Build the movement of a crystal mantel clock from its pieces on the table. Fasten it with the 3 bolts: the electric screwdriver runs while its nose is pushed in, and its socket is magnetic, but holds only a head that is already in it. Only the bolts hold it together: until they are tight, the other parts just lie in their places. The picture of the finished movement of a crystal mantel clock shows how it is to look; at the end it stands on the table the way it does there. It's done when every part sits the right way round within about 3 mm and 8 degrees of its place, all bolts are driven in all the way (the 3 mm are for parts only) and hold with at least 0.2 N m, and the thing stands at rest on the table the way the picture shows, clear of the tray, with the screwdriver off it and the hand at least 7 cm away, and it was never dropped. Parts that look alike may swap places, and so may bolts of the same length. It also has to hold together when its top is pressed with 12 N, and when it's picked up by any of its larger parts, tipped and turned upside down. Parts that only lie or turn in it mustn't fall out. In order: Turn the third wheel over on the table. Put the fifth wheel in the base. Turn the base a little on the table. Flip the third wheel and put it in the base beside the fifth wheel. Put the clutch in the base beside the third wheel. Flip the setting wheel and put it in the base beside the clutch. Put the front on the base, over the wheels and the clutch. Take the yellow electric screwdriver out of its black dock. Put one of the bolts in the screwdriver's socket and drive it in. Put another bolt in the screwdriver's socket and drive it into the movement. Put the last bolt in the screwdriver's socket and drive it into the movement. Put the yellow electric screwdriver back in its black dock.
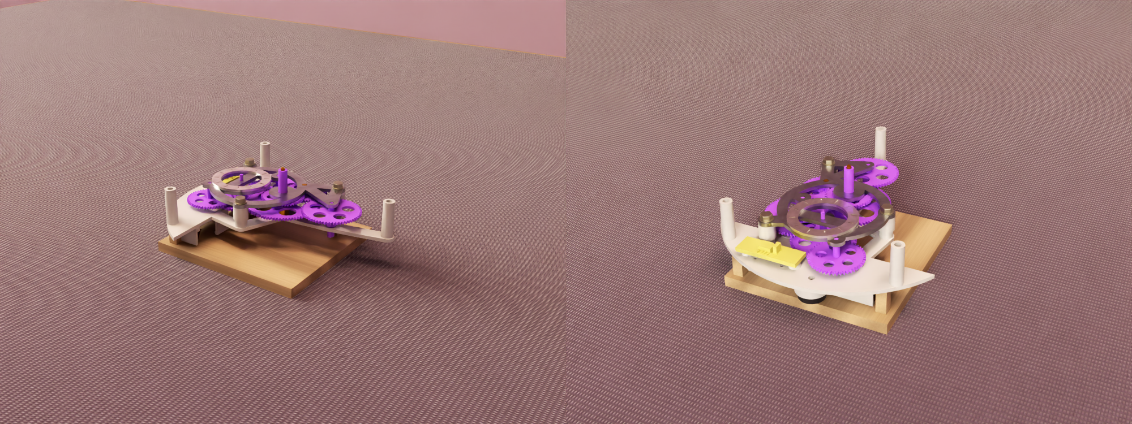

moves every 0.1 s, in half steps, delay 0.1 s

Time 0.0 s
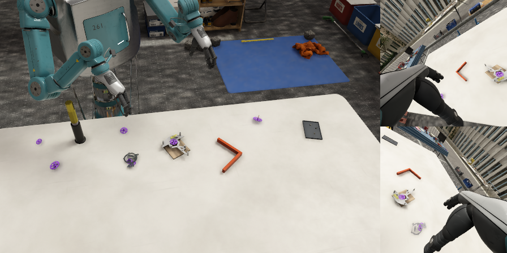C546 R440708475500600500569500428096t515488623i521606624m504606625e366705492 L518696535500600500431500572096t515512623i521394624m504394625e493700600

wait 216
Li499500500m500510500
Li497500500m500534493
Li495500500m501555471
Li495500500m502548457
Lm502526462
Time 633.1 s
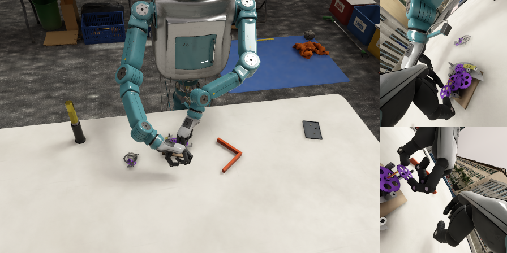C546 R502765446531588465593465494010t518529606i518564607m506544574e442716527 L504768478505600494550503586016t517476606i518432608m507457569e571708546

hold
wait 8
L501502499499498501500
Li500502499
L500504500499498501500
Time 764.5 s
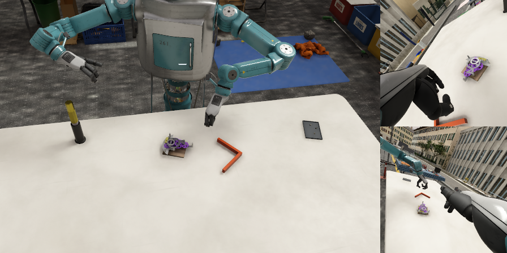C546 R408703506547588509568471432000t564596579i523581605m505584611e363694582 L531743488500600501542500591009t518471607i518436608m507457574e606694545

R485506490516518471500
R486506491516516471500
R486506491518514472500
R488506490519514471500
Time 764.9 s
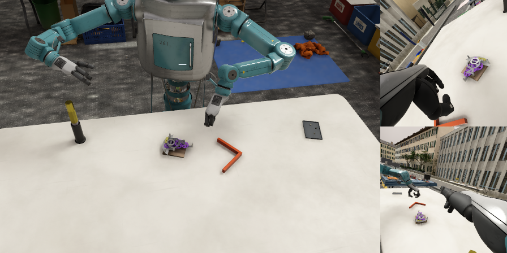C546 R405704504566574513552467421000t564596579i523581605m505584611e363697583 L531743488500600501542500591009t518471607i518436608m507457574e606694545

R488508490519514471500
R486510491519514471500
R486510491521512472500
R488508490522510471500
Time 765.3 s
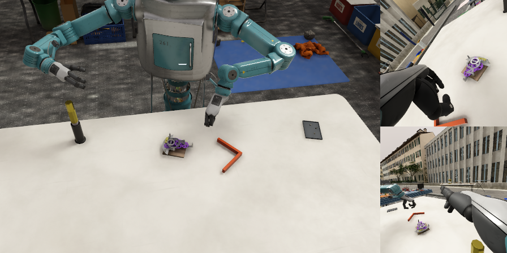C546 R403705502581556515537470412000t564596579i523581605m505584611e364701584 L531743488500600501542500591009t518471607i518436608m507457574e606694545

R488508490523510472500e504508499
R488510490523510472500
R486508491523508472500
R487510493523506472500
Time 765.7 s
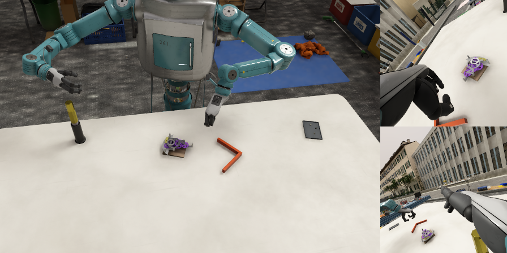C546 R400706500592535517525479405000t564596579i523581605m505584611e365703583 L531743488500600500542500591009t518471607i518436608m507457574e606694545

R486508491523506472500
R488510490523506472500
R486512488523504472500e517524483
R488512490522502477500
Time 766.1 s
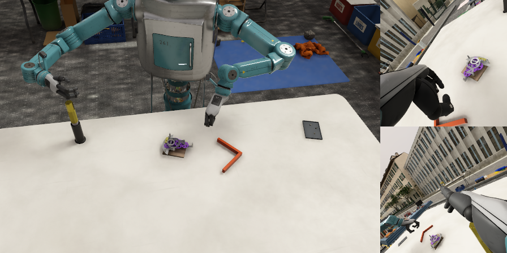C546 R398707498598512518519492402000t564596579i523581605m505584611e368707580 L531743488500600501542500591009t518471607i518436608m507457574e606694545

R489510491517500481500e517520483
R493510496512500486500
R497516497507500493500
R499512499503500497500
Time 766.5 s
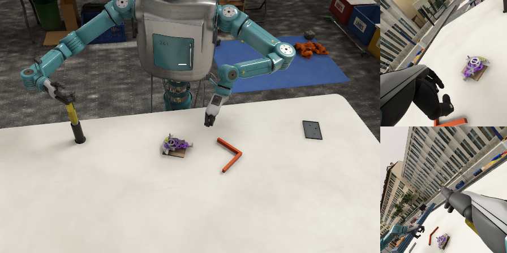C546 R396709497598500518518500402000t564596579i523581605m505584611e371710578 L531743488500600501542500591009t518471607i518436608m507457574e606695545

R499506499
hold
hold
hold
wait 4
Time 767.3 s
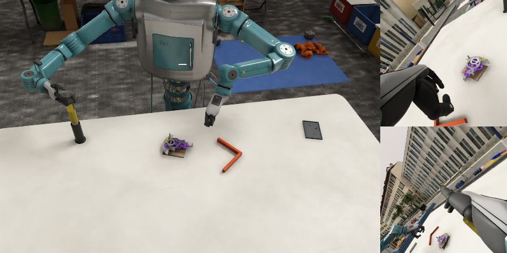C546 R396710496598500518518500402000t564596579i523581605m505584611e371710577 L531743488500600501542500591009t518471607i518436608m507457574e606695545

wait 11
R500512500
R503530500
R501544499501500499500
R501548499
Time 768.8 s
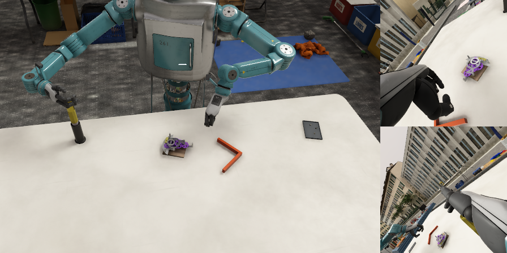C546 R396715496598499518518500402000t564596579i523581605m505584611e372712577 L531743488500600501542500591009t518471607i518436608m507457574e606695545

R500544500
R500536500501500501500
R500528500
R500520500
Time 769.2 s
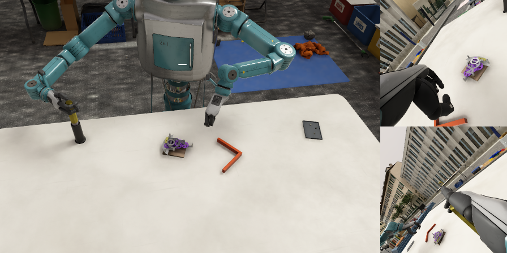C546 R396723496598499518518501402000t564596579i523581605m505584611e375714575 L531743488500600501542500591009t518471607i518436608m507457574e606695545

R500512500
hold
hold
Ri499491495m500490495
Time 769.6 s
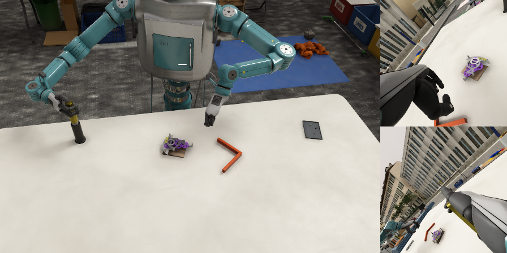C546 R396725496598500518518501402000t564596579i523581605m505584611e376715574 L531743488500600501542500591009t518471607i518436608m507457574e606695545

Ri499487493m500486492
Ri500488493m500486492
Ri500489491m500488491
Ri500490491m500489490
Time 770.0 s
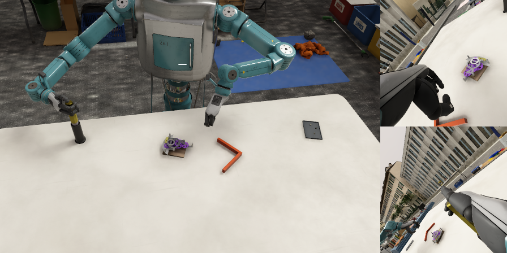C546 R396725496598500518518501402000t564596579i523566596m505567601e376714574 L531743488500600501542500591009t518471607i518436608m507457574e606695545

Ri500500501m500491489
Rm500493489
Rm500493489
R501500499i500498498m501499499
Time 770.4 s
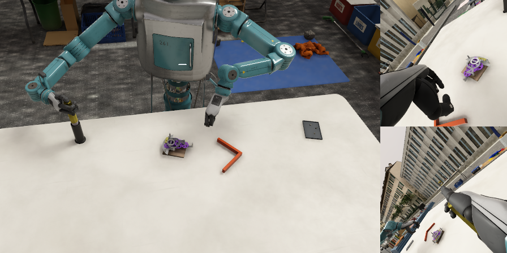C546 R396725496598500518518501402000t564596579i523565597m505557588e376714574 L531743488500600501542500591009t518471607i518436608m507457574e606695545

R503500497t499501500m500499498
R503500497t497502500i500496496m500498497
R507500496t495503499i500495495m500498495
R509500495t495502499i500495494m500497494
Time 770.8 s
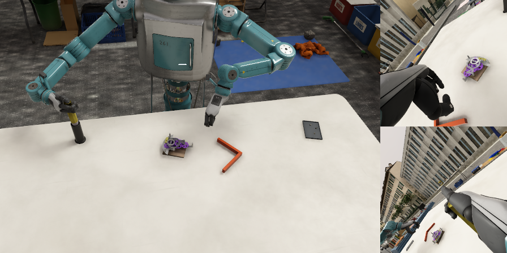C546 R397725496598499518518501402000t561597579i523561592m505554585e376715574 L531743488500600501542500591009t518471607i518436608m507457574e606695545

R506500494i500495494m500498494
R506500494t496501499i500496495m500498495
R506500494i499497495m500498495
R506500494t497501499i499497495m500498495
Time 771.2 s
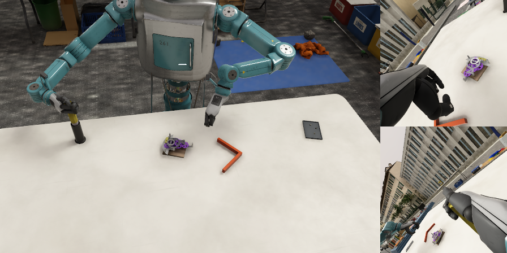C546 R399725495598499518518501402000t556599578i523555585m505550580e377715573 L531743488500600501542500591009t518471607i518436608m507457574e606695545

R504500496t498501500i499497495m500499494
Ri500498495m500499494
Ri500498495m500499494
Rt502500500i500498495
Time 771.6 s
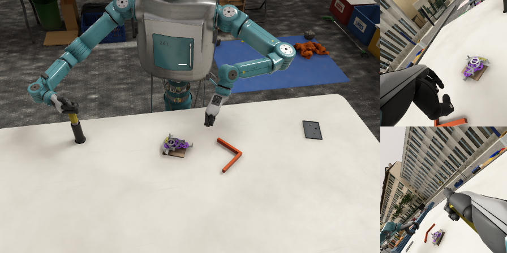C546 R399725494598499518518501402000t555600578i522553580m505547576e377715573 L531743488500600501542500591009t518471607i518436608m507457574e606695545

Rt504498501i500498495m500499494
Rt507497501
Rt507497502i500498495m500499494
hold
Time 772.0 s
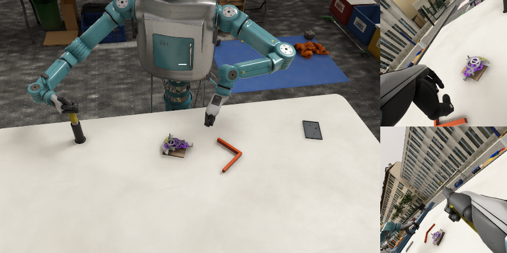C546 R399725494598499518518501402000t562597579i522550578m505545574e377715573 L531743488500600501542500591009t518471607i518436608m507457574e606695545

Ri500498495m500499494
R500502500
Ri501499495m500500494
Ri501499495m500500494
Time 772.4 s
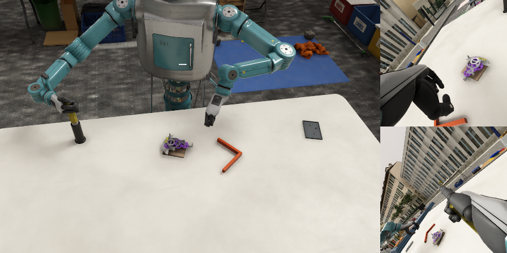C546 R399725494598499518518501402000t567595580i522549577m505544572e377715573 L531743488500600501542500591009t518471607i518436608m507457574e606695545

hold
Ri500499495m500500494
hold
Ri500499495m500500494
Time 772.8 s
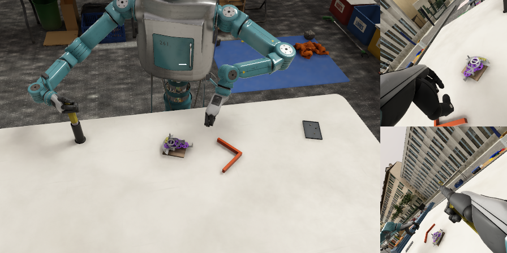C546 R400725494598499518518501402000t567595580i522548576m505543572e377715573 L531743488500600501542500591009t518471607i518436608m507457574e606695545

hold
Rm500500494
Ri500499495
hold
Rm500500494
Ri500499494
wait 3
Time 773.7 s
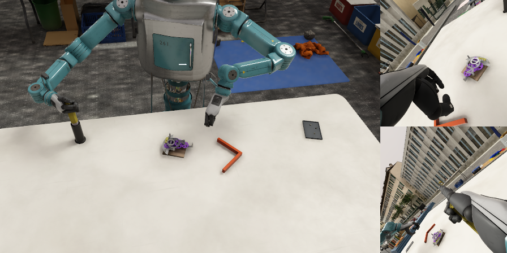C546 R400725494598499518518501402000t567595580i522547576m505542571e377715573 L531743488500600501542500591009t518471607i518436608m507457574e606695545

R497492500
R497470497
R497442494500500503500m500500494
R500418497498500507500i501499494
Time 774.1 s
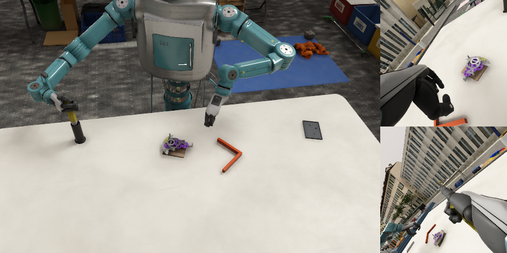C546 R399719493598499518518501402000t567595580i522546575m505541569e375714574 L531743488500600501542499591009t518471607i518436608m507457574e606695545

R503408497497500508500m500500494e473464515
R506410497498500507500
R506420497
R504438499498500504500m501500494
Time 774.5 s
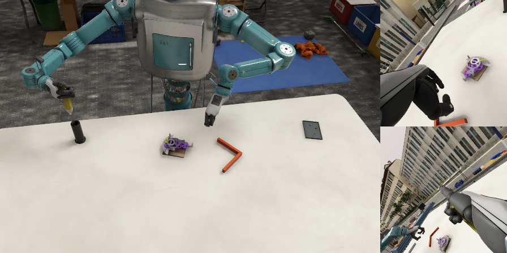C546 R401701493598503518518502402000t567595580i522546575m505541569e371707576 L531743488500600501542500591009t518471607i518436608m507457574e606694545

R503452500497500506500
R503466500m500501494
R503476500i500499494m500501494
R503484500
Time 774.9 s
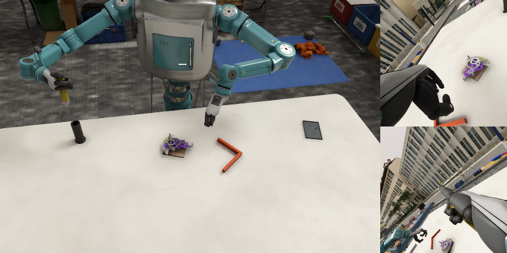C546 R401693493598505518518501402000t567594580i522545575m505540567e369705576 L531743488500600501542499591009t518471607i518436608m507457574e606694545

R501490501
R500494500500500503500m500501494
hold
hold
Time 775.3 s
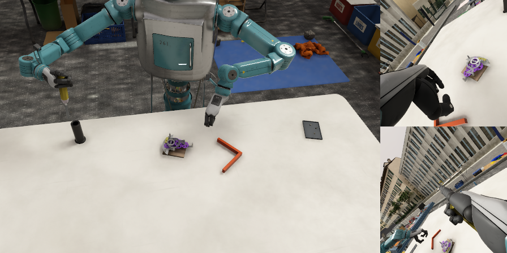C546 R401692493598506518518501402000t567594580i522545574m505539567e369704575 L531743488500600501542500591009t518471607i518436608m507457574e606694545

hold
Rm501501494
hold
hold
Rm500501494
hold
hold
Ri500500494
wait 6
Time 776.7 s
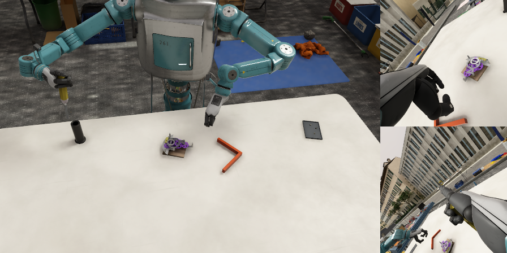C546 R401692493598506518518501402000t567594580i522544574m505539566e369704575 L531743488500600501542499591009t518471607i518436608m507457574e606694545

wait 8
B499506507
B497519519
B494533533
B492544545
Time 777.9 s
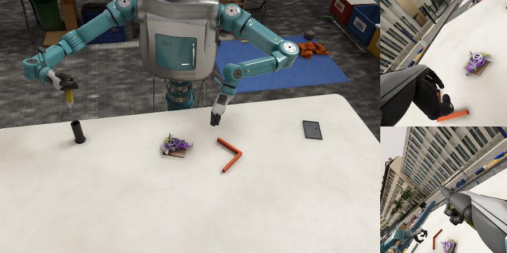C546 R415692488597505524524501403000t567594580i522544574m505539566e380704569 L545743490500600501537499593009t518471607i518436608m507457574e618694551

B490552554
B489556558
B489557559
B489555557
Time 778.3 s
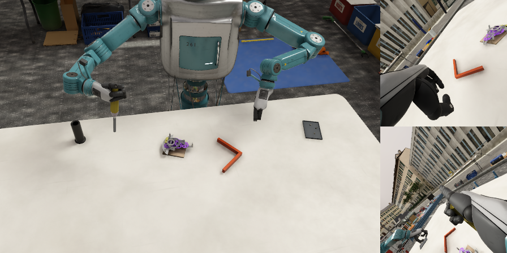C546 R465692478591506540540501409000t567594580i522544574m505539566e415704551 L593743503500600501520500598009t518471607i518436608m507457574e653694576

Ri501500494 B490549551
B493539541
B495527528
R493502498 B498513514
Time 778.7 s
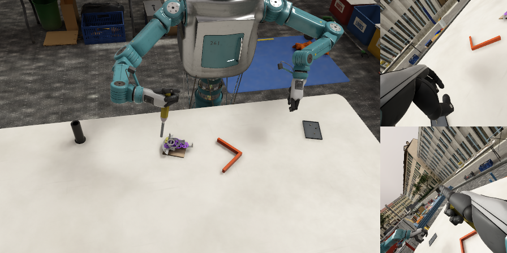C546 R503692477585506552552501415000t568594580i522544574m505539566e443704543 L626743518499600500507500600009t518471607i518436608m507457574e676694598

hold
hold
hold
hold
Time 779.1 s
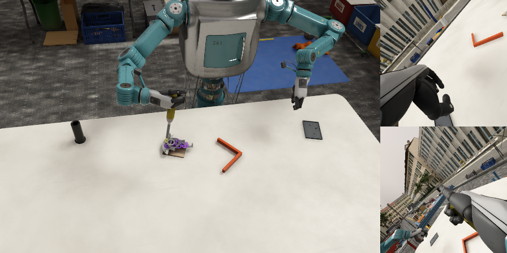C546 R503692476585505552552501415000t568594580i522544574m505539566e444704542 L626743519500600501507499600009t518471607i518436608m507457574e676694599

hold
hold
hold
hold
hold
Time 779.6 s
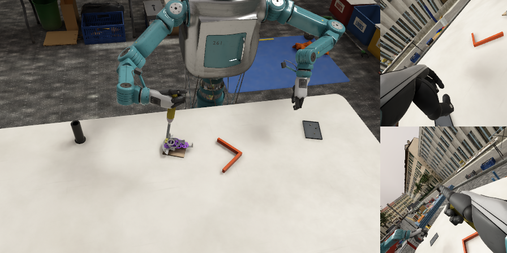C546 R504692477585505552552501415000t568594580i522544574m505539566e444704542 L627743519500600501507499600009t518471607i518436608m507457574e676694599

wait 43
Lt500499500i500501500
L516508496t500498500
L536518491500502500500t500494498i501505498m500500499
L558530486t501488495i502511495m500500497
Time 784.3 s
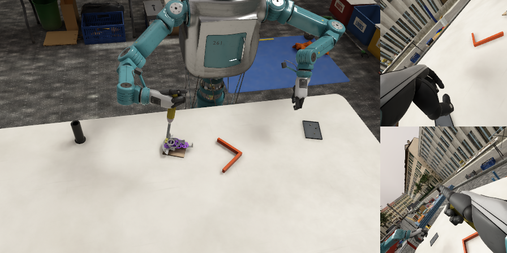C546 R504692477585505552552501415000t568594580i522544574m505539566e444704542 L629744518500600501507499600008t518469607i518437608m507457574e677694600

L577542482500504500500t502484492i503515492
L585548480500506500500i502511495m500500497
L588546480499506501500t499507503i498493505m500500499
L591544480497506500500t499508504m500500502
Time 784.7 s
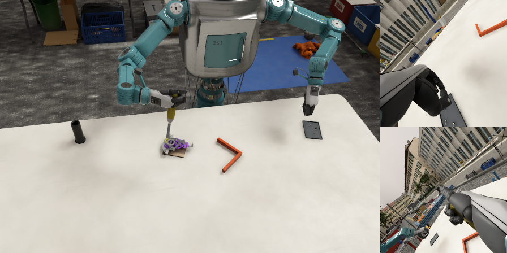C546 R504692477585506552552501415000t568594580i522544574m505539566e444704542 L645753514499600501510499599000t519459602i520447603m507457570e678695604

L591544480499506499500m500501503
L584542481499506499500m500500502
L573538483t500501501m499499502
L558530489499502499500
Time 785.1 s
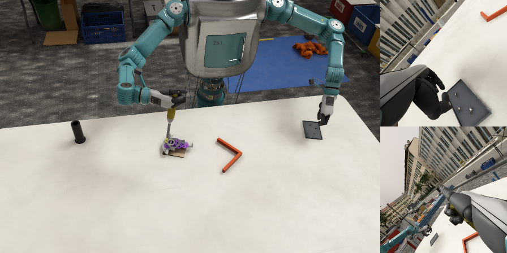C546 R504692477585506552552501415000t568594580i522544574m505539566e444704542 L663762510499600500515500599003t518466606i518440608m507457573e677697603

L543524493500502500500
L527520496
L514518498
L506512500
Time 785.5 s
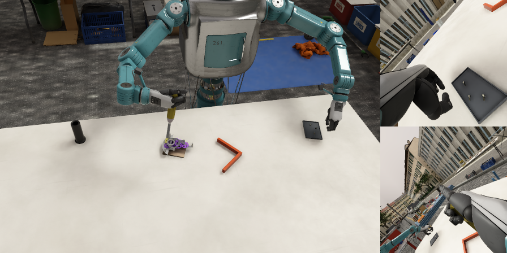C546 R504692477585506552552501415000t568594580i522544574m505539566e444704542 L671767509499600500516500599003t518466606i518439608m506456574e676699601

hold
hold
hold
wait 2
L500500500
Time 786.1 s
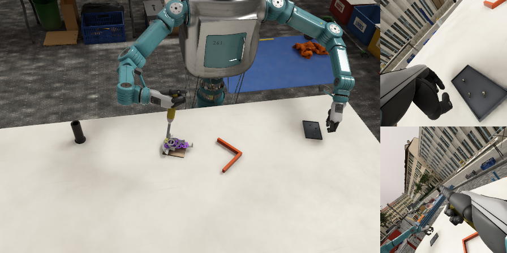C546 R504692477585505552552501415000t568594580i522544574m505539566e444704542 L672768509499600500516500599003t518466606i518439608m506456574e676699601

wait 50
L499496501t500501500
L497474503500498503500
L494458511500492506500
L482464531500484514500e517470536
L471484547499476520500
